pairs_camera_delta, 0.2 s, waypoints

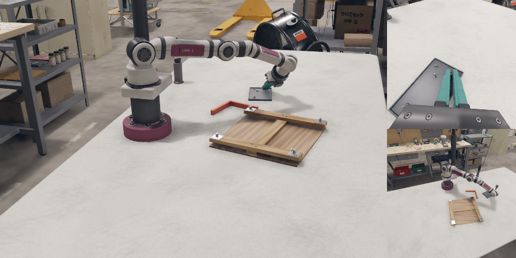R 312 -181 1925, -20 29 94, 96 -15 25, 6. Camera 1419, -4 -91 -41

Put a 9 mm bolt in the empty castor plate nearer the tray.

position x=+0 y=-10 z=-6 rotation rx=-0.2 ry=+0.2 rz=-0.4 grip=-6
